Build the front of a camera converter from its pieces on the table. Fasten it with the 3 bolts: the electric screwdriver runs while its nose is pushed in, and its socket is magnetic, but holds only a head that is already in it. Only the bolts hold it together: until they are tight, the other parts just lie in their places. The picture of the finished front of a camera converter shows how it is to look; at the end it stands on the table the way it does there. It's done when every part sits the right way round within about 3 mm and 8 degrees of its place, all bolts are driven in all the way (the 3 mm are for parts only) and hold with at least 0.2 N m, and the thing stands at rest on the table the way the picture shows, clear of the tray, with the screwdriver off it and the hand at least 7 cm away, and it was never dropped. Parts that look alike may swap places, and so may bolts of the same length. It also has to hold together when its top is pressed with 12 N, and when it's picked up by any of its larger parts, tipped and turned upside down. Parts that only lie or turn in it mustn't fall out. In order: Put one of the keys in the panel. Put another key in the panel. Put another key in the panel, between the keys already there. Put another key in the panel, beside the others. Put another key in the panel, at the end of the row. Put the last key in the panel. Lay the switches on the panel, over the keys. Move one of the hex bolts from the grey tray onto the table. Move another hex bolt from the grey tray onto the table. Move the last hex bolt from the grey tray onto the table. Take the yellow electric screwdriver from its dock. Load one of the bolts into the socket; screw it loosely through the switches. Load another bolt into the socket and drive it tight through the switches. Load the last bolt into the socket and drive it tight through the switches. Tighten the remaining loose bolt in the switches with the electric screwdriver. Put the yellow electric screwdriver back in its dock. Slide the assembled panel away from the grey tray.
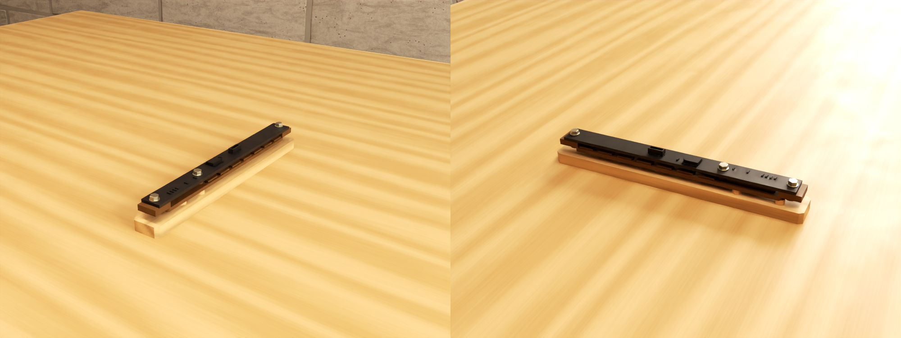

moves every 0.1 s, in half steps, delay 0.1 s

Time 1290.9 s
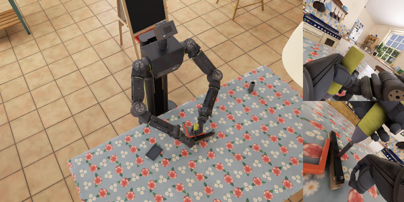C553 R543930468514599496594486468000t514534590i516542591m505538553r491536547l481535543e453856501 L543895476411522459460510591000t514461599i518457605m504466600r490462603l477458591e595872583

L500508502
L500508504
L500508504l500501500
L500508502
L500510502
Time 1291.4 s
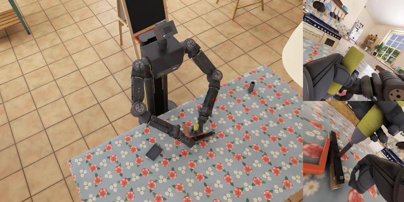C553 R543930468514599496594486468000t514534590i516542591m505538553r491536547l481535543e454856501 L543896476412522459460510591000t514461599i518457605m504466600r490462603l478459591e595872583

hold
Lt505477486
hold
hold
L500510502
